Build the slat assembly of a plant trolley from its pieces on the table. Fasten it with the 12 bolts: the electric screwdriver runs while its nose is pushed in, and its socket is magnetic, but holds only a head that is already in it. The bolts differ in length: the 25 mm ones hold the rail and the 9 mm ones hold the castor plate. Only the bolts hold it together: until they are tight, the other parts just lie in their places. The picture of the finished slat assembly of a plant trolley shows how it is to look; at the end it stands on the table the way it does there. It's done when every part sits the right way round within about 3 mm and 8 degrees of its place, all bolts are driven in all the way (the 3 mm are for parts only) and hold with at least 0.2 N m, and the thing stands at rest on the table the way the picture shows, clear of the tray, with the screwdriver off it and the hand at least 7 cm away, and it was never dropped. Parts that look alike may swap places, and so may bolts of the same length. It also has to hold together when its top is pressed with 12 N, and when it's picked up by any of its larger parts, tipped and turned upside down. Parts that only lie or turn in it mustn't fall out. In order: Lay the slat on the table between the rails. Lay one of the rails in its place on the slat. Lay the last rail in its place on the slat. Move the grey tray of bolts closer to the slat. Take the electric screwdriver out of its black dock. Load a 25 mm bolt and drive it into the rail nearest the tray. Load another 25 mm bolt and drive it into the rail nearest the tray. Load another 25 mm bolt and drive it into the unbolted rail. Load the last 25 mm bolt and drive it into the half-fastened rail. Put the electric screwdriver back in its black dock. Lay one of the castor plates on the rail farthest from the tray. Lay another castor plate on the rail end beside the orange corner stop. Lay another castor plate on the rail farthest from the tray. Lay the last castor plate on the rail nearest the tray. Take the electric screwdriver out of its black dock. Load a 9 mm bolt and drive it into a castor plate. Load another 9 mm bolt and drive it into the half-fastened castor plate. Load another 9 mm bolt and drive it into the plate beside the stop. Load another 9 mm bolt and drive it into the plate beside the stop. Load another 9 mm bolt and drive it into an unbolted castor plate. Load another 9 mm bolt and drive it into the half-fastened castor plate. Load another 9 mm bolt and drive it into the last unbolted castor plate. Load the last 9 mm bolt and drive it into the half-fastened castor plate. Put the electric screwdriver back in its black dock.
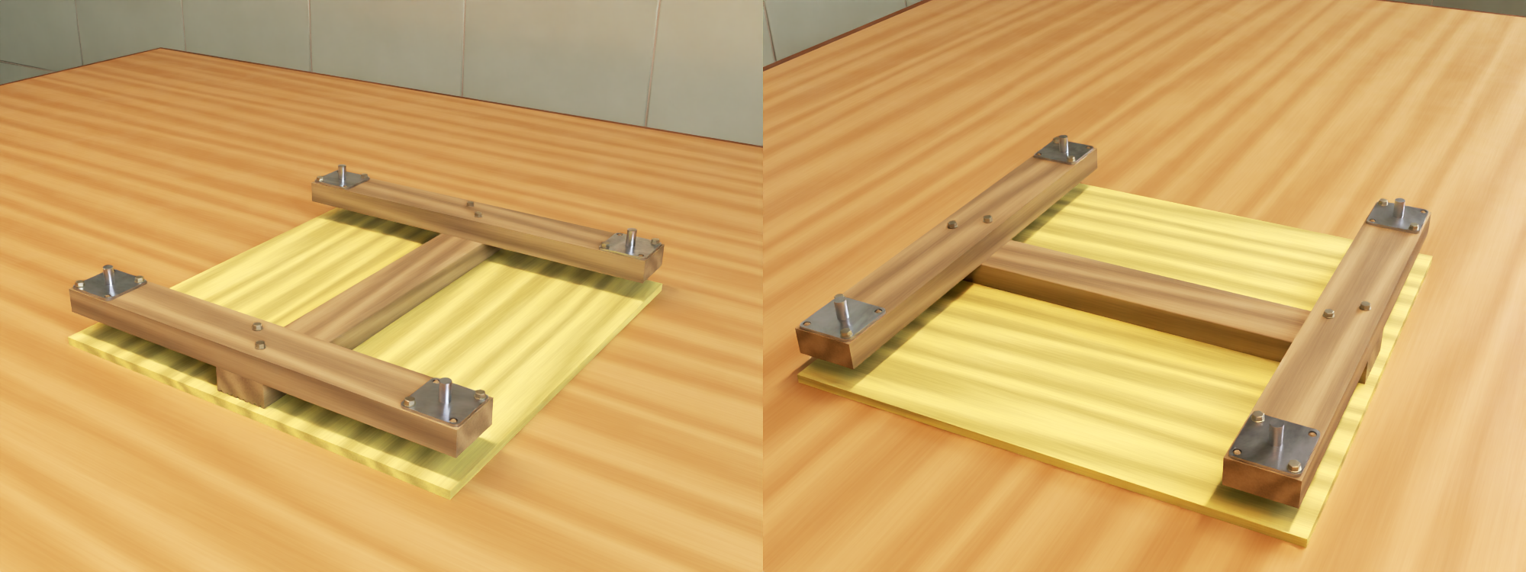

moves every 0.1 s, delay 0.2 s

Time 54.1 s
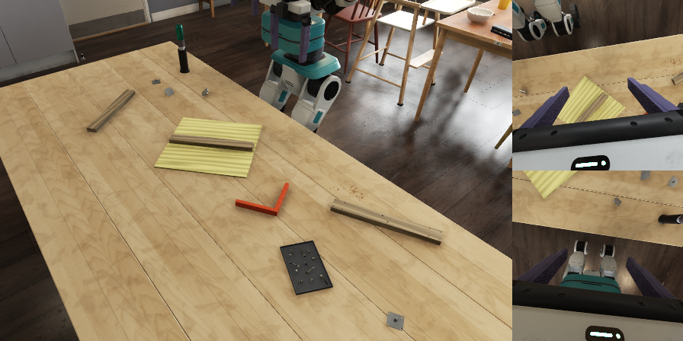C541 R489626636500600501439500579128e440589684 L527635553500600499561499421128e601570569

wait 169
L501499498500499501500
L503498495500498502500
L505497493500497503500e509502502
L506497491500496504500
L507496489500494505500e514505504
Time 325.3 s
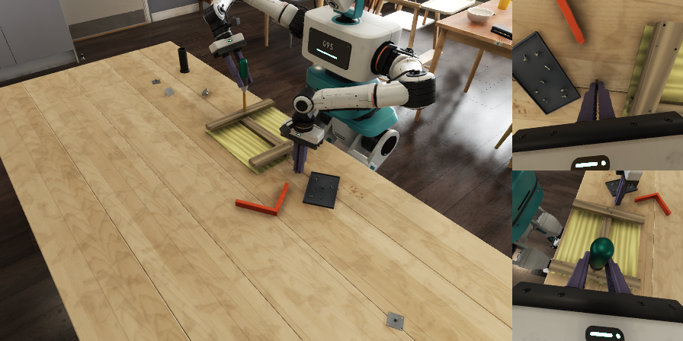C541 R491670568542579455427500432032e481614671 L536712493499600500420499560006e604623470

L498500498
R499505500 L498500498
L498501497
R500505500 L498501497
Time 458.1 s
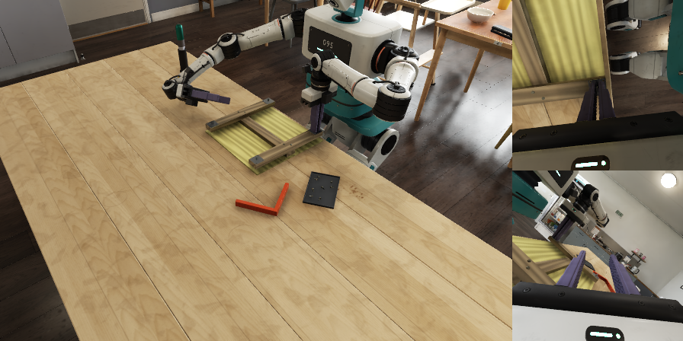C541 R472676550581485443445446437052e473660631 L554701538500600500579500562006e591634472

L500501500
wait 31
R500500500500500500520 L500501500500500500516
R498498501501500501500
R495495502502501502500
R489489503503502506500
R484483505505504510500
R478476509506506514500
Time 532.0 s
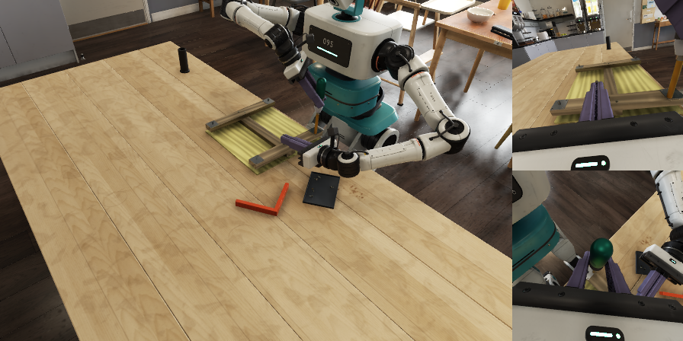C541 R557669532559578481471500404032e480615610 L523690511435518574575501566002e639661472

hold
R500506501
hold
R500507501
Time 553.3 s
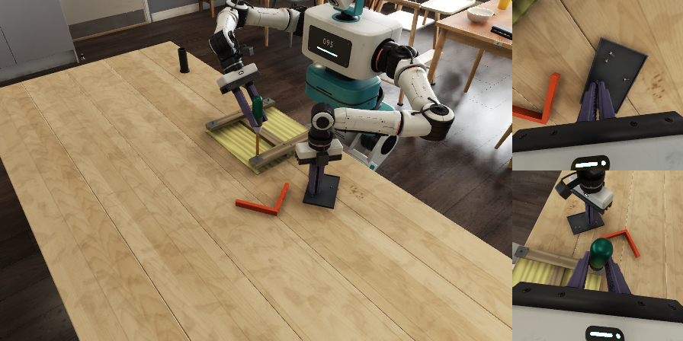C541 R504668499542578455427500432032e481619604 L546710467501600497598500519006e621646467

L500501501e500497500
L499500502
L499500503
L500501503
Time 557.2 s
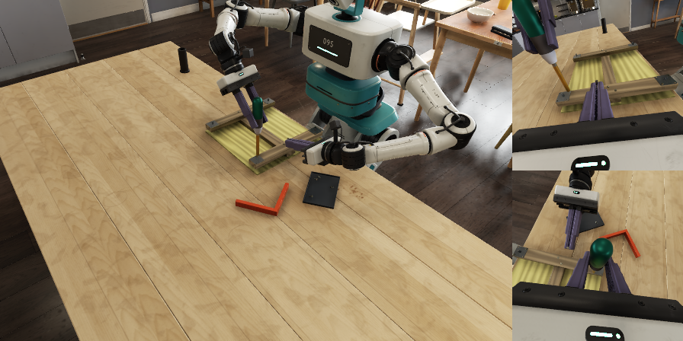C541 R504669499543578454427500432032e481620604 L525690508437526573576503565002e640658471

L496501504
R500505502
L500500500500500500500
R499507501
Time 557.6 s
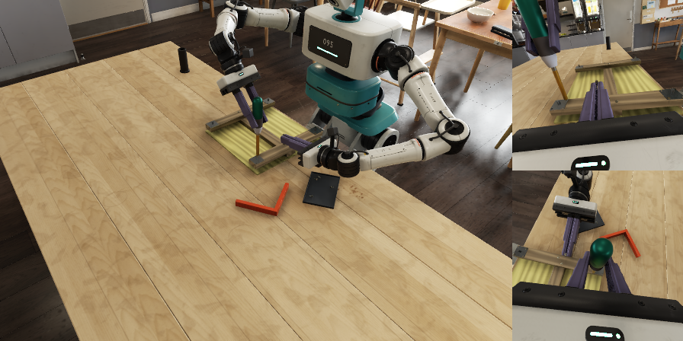C541 R504669499542578454427500432032e481620605 L523690511436518574576500566002e639661472

R498507500
R498507499
R500507498
hold
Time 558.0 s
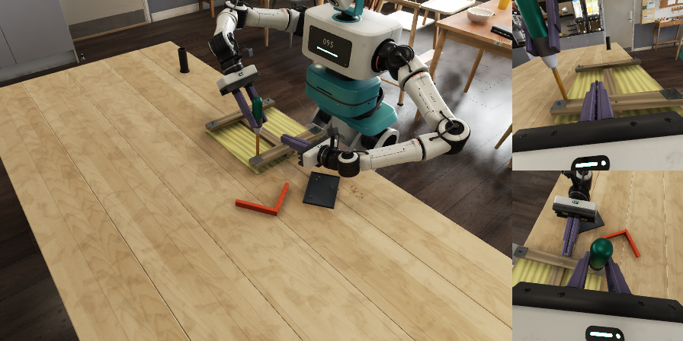C541 R504669499543577454427500432032e481620605 L523690511435518574575500566002e639661472

R501507499
R500507500
hold
R499507500
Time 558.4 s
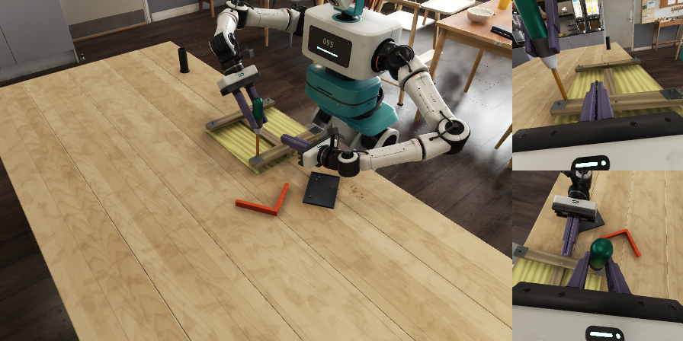C541 R504669499542578454427500432032e481620604 L523690511436518574576500566002e639661472

hold
R499508500
hold
R500508501
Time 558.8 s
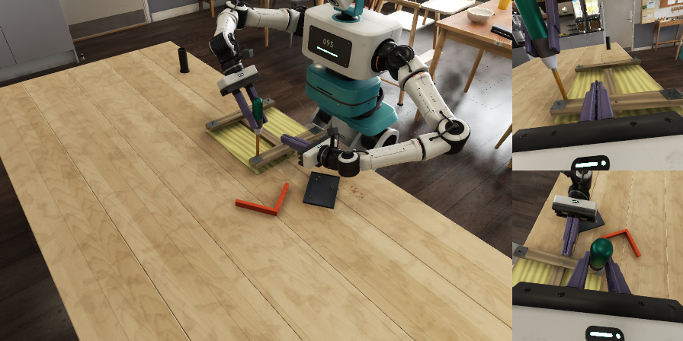C541 R504669499543578454427500432032e481620604 L523690511436518574576500566002e639661472

hold
hold
R500509500
hold
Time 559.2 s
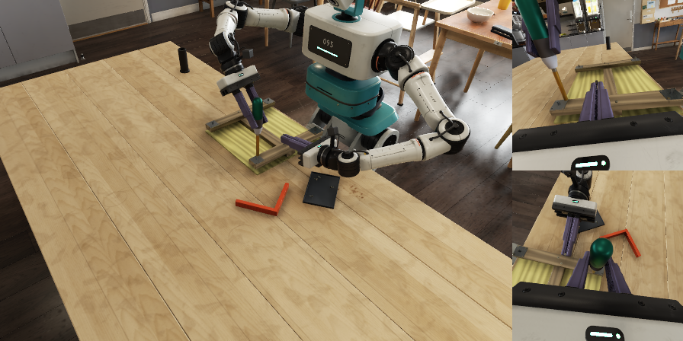C541 R504669499543578454427500432032e481620605 L523690511436518574576500566002e639661472

R500509500
R500510500
hold
R500510501
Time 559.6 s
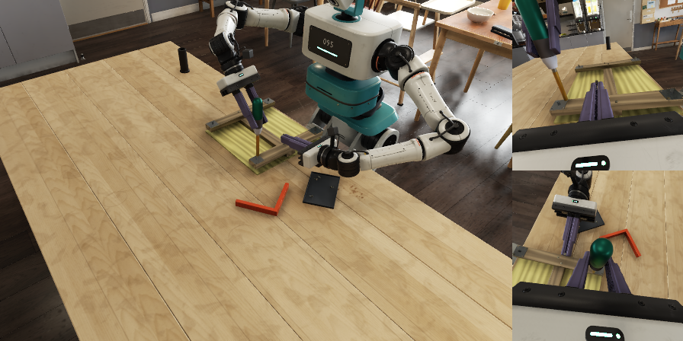C541 R504669499543578454427500432032e481620605 L523690511436518574576500566002e639661472

hold
R500511501
hold
hold
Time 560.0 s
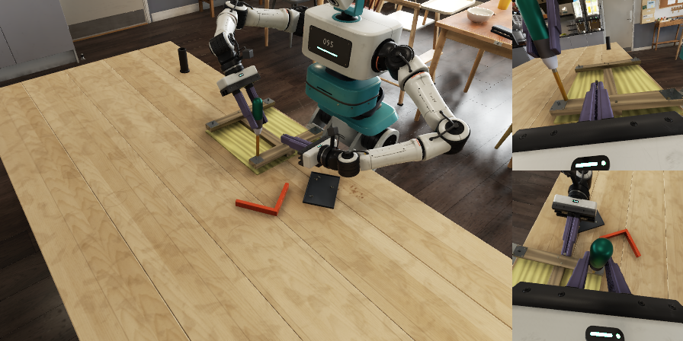C541 R504669499543578453427499432032e481620605 L523690511436518574576500566002e639661472

hold
hold
hold
hold
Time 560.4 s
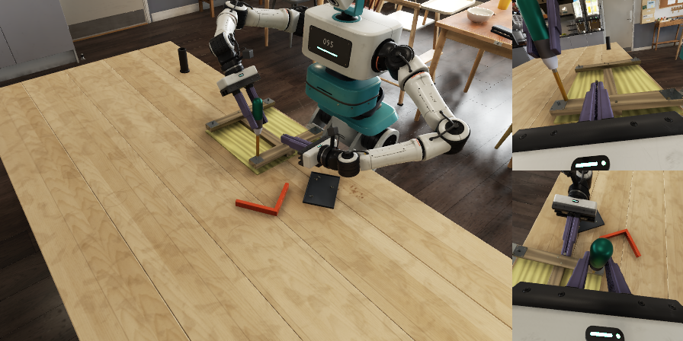C541 R504670499543578453427499432032e481620605 L523690511436518574576500566002e639661472

hold
hold
hold
hold
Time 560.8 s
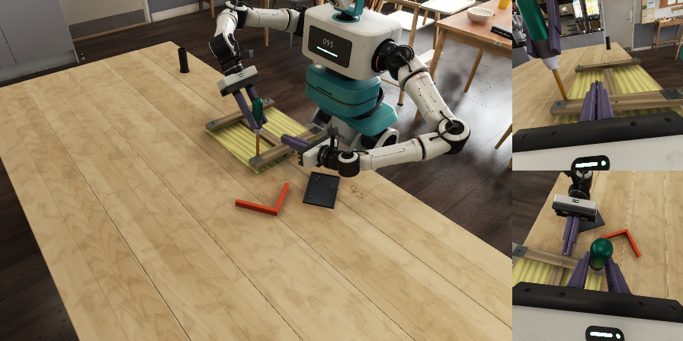C541 R504670499543578454427499432032e481621605 L523690511436518574576500566002e639661472

hold
hold
hold
hold
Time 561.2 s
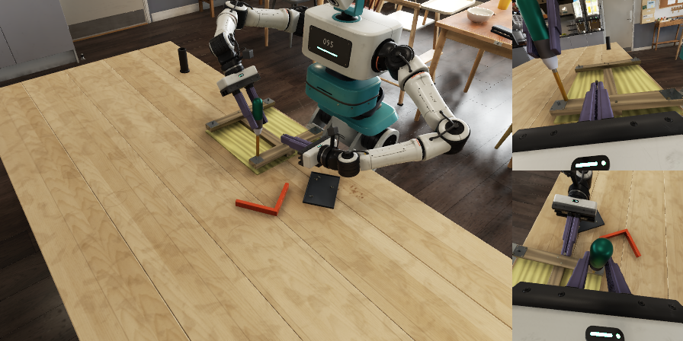C541 R504670499543578453427499432032e481620605 L523690511436518574576500566002e639661472

hold
hold
hold
R500509500
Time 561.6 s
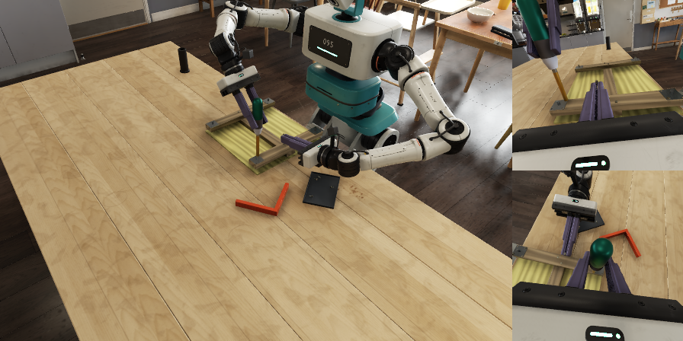C541 R504670499543578453427499432032e481620605 L523690511436518574576500566002e639661472

R501505500502498501500
R501502500501497501500
R501499500501497500500
R500498500501498500500
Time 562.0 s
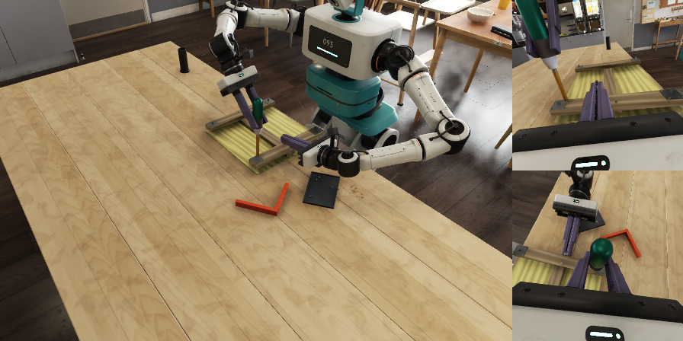C541 R504669499543578455428499430032e481620604 L523690511436518574576500566002e639661472

R500498500
R500496500
R500494501
R500494501
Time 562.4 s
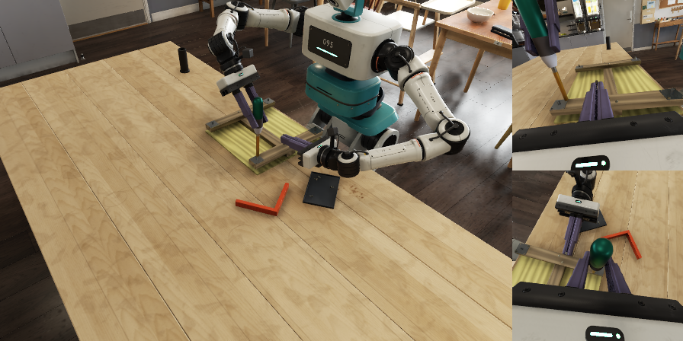C541 R504669499544578456430500429032e482620603 L523690511436518574576500566002e639661472

hold
R500499500 L500501500
hold
hold
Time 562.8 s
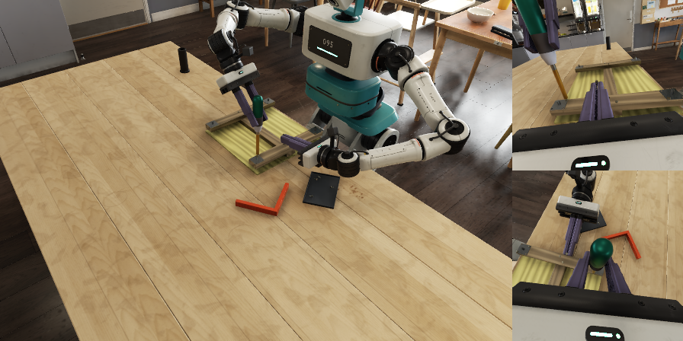C541 R504667499544579457430500429032e482619603 L523690511436518574576500566002e639661472

hold
R501497501
R503492502
R508484504
R517475508500501500500
R526468512
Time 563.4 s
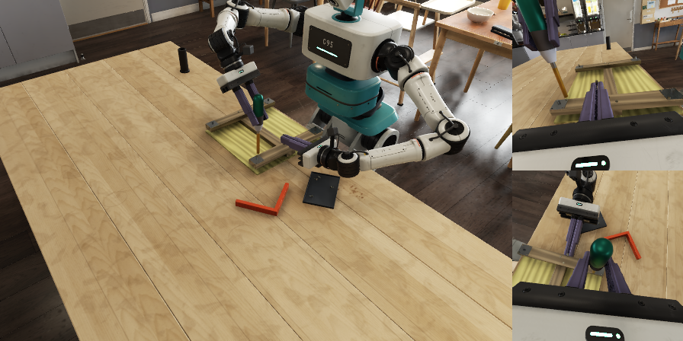C541 R505666499544579456430500429032e482619603 L523690511436518574576500566002e639661472

R532465515500502500500
R534471514
R531481512500501499500
R523492508500501499500
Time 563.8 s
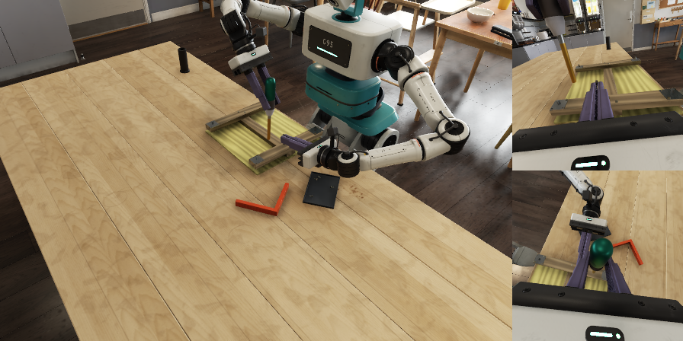C541 R517651505542579455428500431032e483607610 L523690511436518574576500565002e639661472

R512502505
R503506503
R500504501
hold
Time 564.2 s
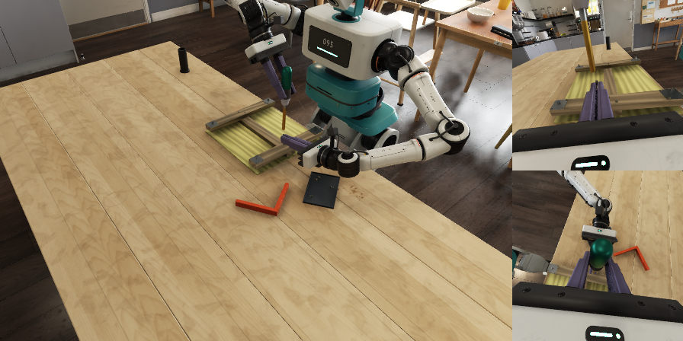C541 R526649508542579455427500432032e484605612 L523690511436518574576500566002e639661472

hold
hold
hold
hold
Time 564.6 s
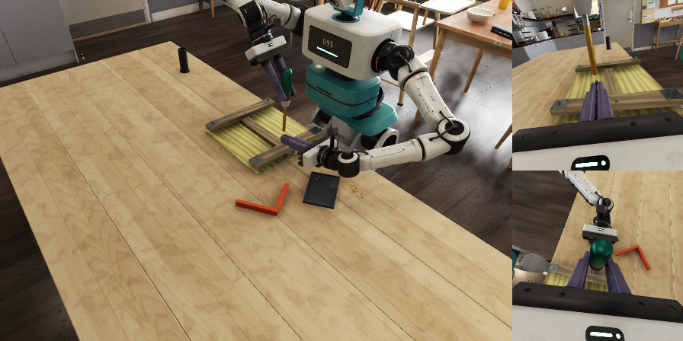C541 R526650508542579455427500432032e483605612 L523690511436518574576500566002e639661472

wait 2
R500502501
R500505501
R500508501
R500508501
R499507501
R499506500
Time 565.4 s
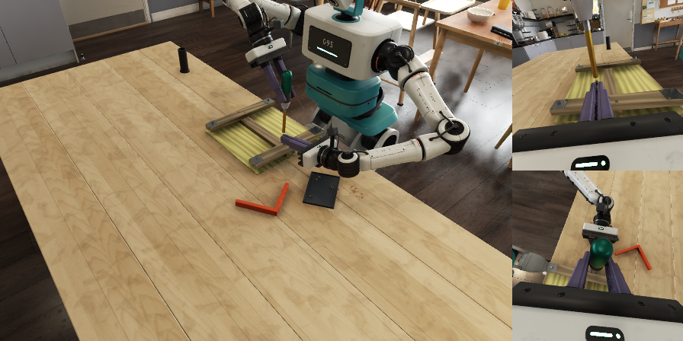C541 R526653508542579455427500432032e483606612 L523690511436518574576500566002e639661472

R500506501 L500499500
R500507501
R500507501
R500507501 L500496500501500502500
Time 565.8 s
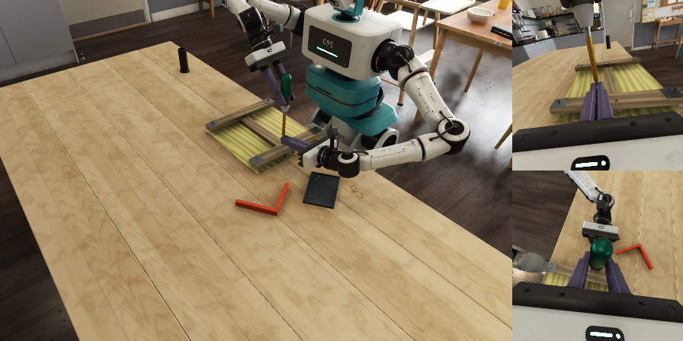C541 R525655508543578454427500432032e482607613 L523691510436519574575500566002e639661472

R499507501 L500496501503500503500
R499507501 L499496501505500504500
L499497501506500506500
L499497500507500507500
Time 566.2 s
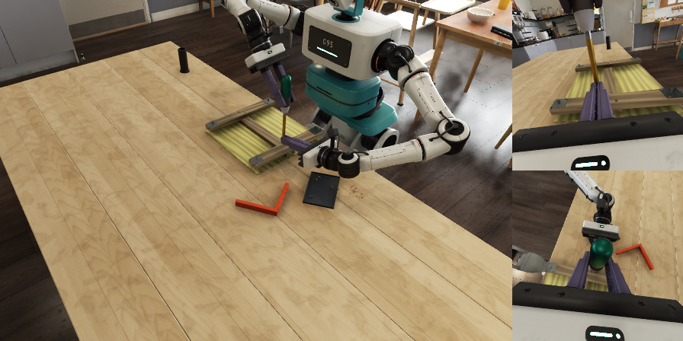C541 R525656508543578455427500432032e482608613 L523690511435516574575500566002e639662472

R500506501 L499496500507500506500
L498497500505500505500
hold
hold
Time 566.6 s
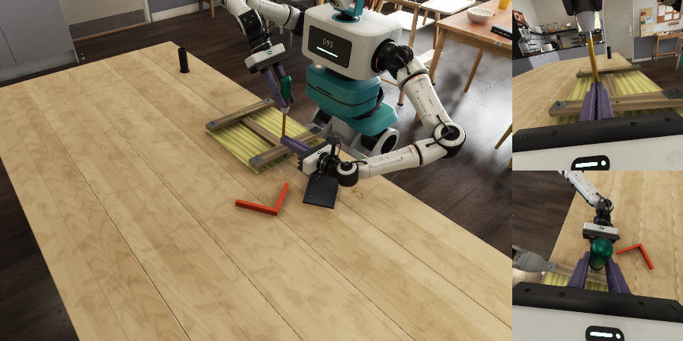C541 R525656508543578454427500432032e482608613 L523690511435505576576500565003e638667474

R500503501
R500501501
R501500500
R501500500
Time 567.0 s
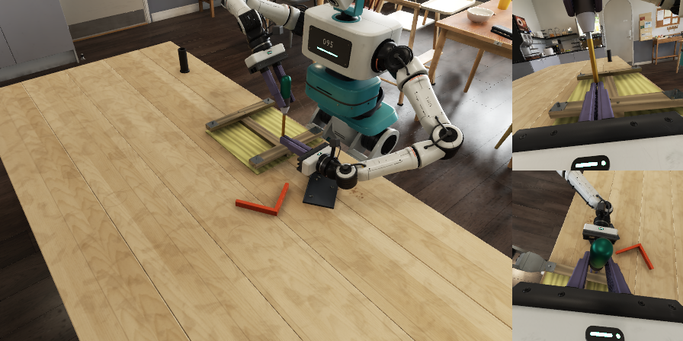C541 R525656508543578454427500432032e482608613 L522690511435503576576501565003e638667474

R501501500
hold
hold
hold
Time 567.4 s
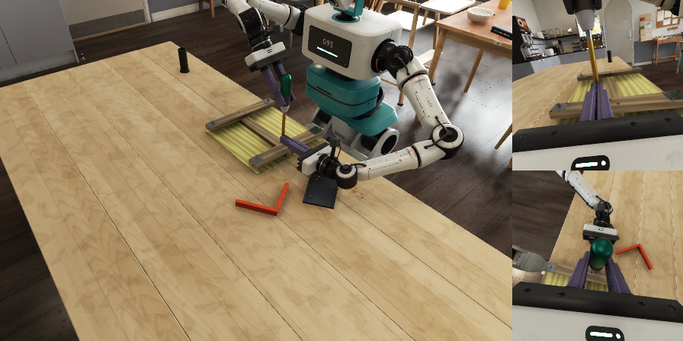C541 R525655508542578454427500432032e482607612 L522690511435503576576501565001e638667474

R500502501500500500500
hold
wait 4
L500499500501500500514
L500499500501500500512
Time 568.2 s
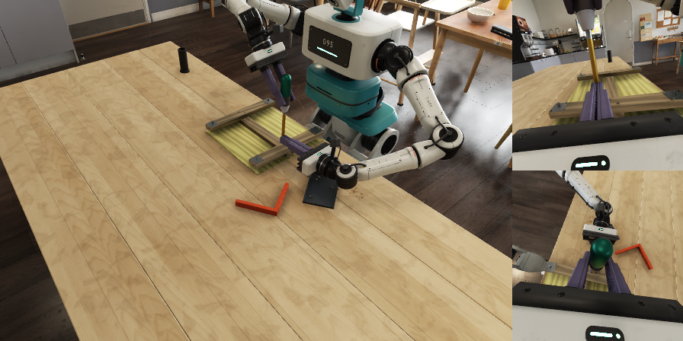C541 R525655508542578454427500432032e482607613 L522690511435503576576501565001e638667474

hold
hold
L501499501
hold
hold
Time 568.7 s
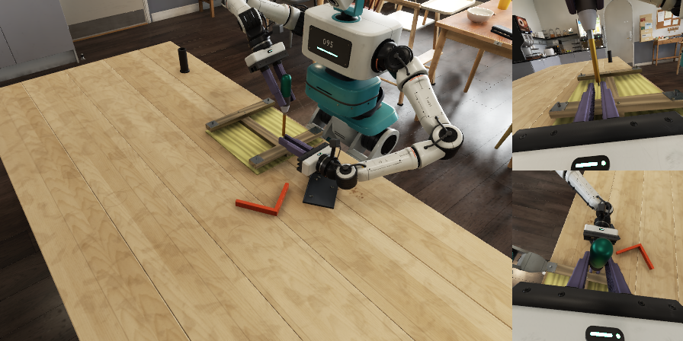C541 R525655508543578455427501432032e482608613 L522690510434503575575500566013e638667474

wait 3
L501499500
R494501500 L503499498500501499500
R488501498 L506500495499501497500
R479500490 L510504491497502490500
R472502480 L513506489496503484500
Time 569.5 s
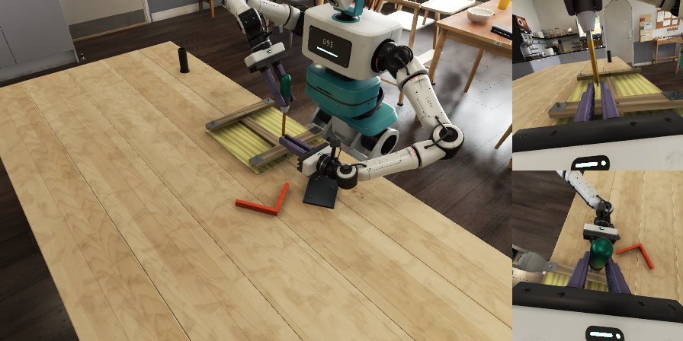C541 R524656509542579455427500432032e482608613 L523690510435504576576499565013e638666473

R469506472 L517507485493504477500
R469508468 L520508483491504471494
R472511469 L522509482490503469500
R477513473 L522510482489501469500
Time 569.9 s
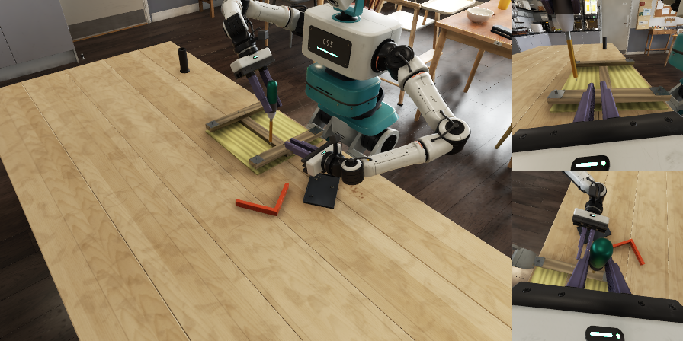C541 R513657501543579455427500431032e483613606 L529692505441523578577486562013e639659471

R486512483 L522509482488499469500
R495508493 L522507481487498469500
R498503498 L521507480485497469500
L521508479484496470500e479484495
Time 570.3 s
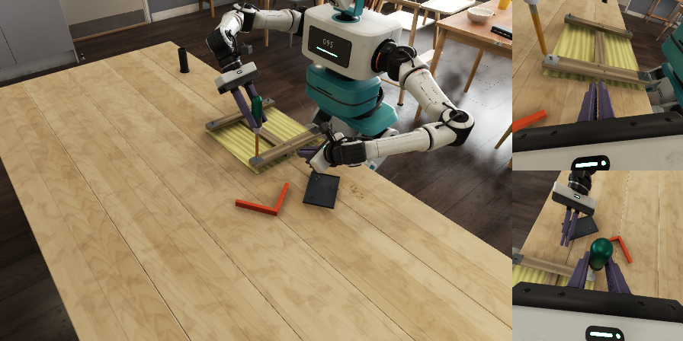C541 R503664490543578455427500432032e489620593 L539696496465563569563460567005e635649468

L523508479483494472500
R501499500 L524507480481493473500
L524507480480493474500
L523506479479493475500
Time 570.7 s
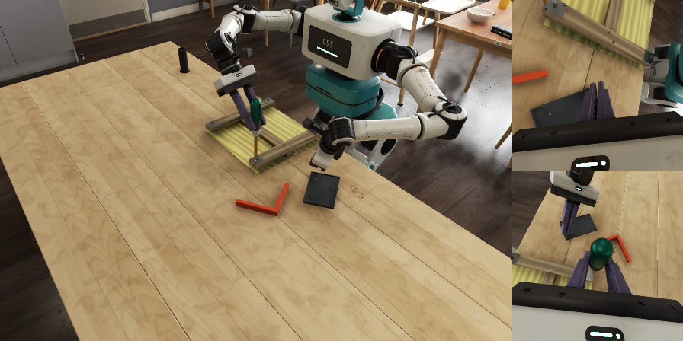C541 R502664489542578455427500432032e489620593 L548699488491585551541456580005e628644467

L522506479478493477500
L520506480477493479500e477490500
L517506483479494482500e479486501
Re501500500 L513506487483495486500e482484502
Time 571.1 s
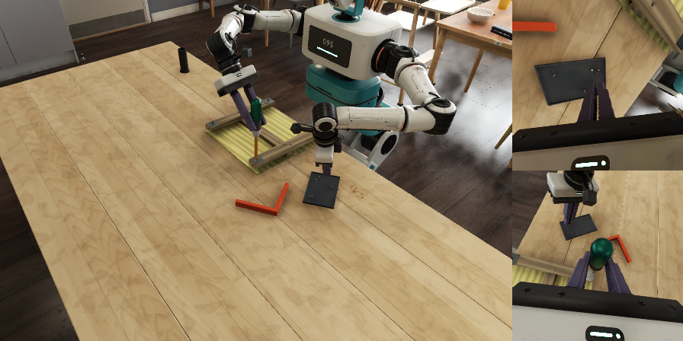C541 R503664489542578455427500432032e489620593 L558702478521595522516474595005e619640466

L509506491489496492500
L506504494494498496500e495495501
L503501498497500498500
hold
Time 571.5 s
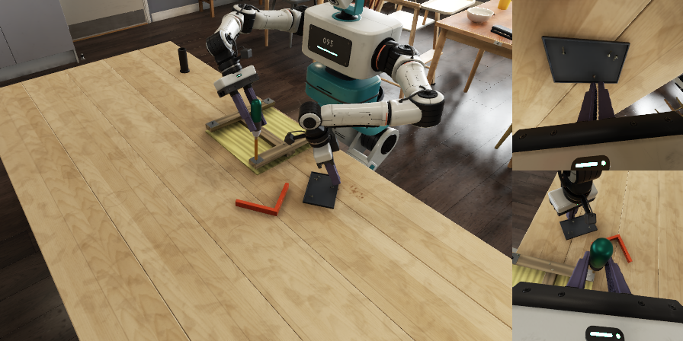C541 R503665489542578455427500432032e488620593 L564705472540592501505497600005e612635467

hold
hold
hold
hold
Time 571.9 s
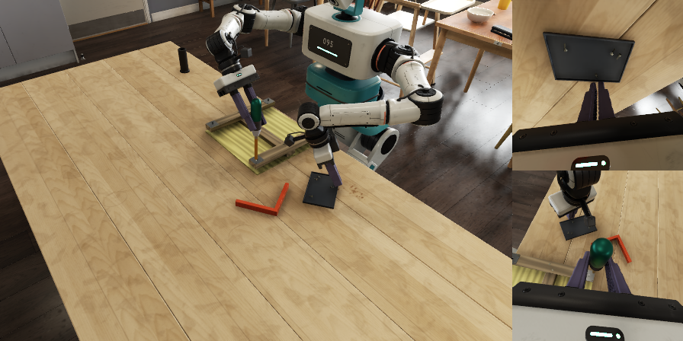C541 R503664489542578454427500432032e488620593 L565705471542591498505500600005e611634467

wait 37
L500500500500499500500
R500502499 L498503501500495500500
R500505499 L497507502500492500500
R500506499 L498508501500494500500
R500504499 L500507501500497500500
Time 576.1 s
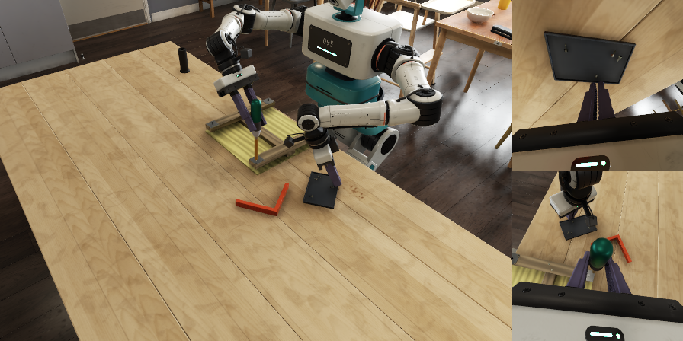C541 R503666489542578455427500432032e488620593 L564707471542591501498500600005e610634467

R500501499 L500505501
R500500499 L500503500
R501499499 L499502500
R502499499 L498501499
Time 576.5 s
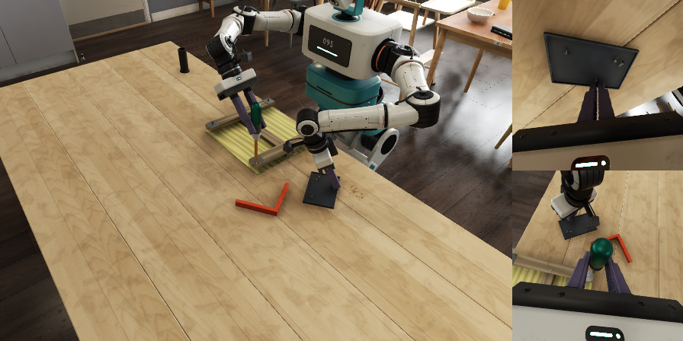C541 R503667488542578455427500432032e489621593 L564709472542591502495500600005e610635467

L496500500
R502499500 L494500500
R501499501 L493500500
R499499502 L493500499
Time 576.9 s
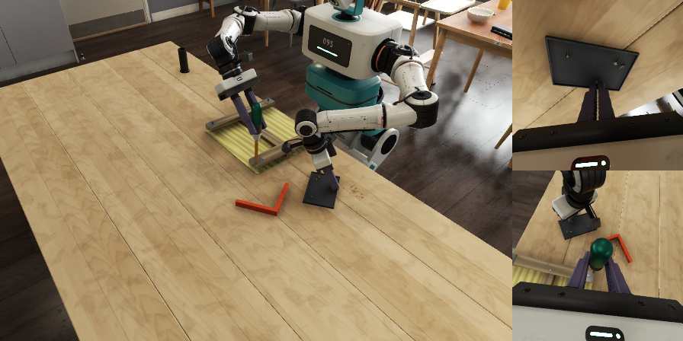C541 R503667488542579455427500432032e489621592 L563710472542591502495500600005e609636467

L493500500500500502500
R499500500 L495500500499500504500
L498501499499500505500
R500499499 L498501500500500507500
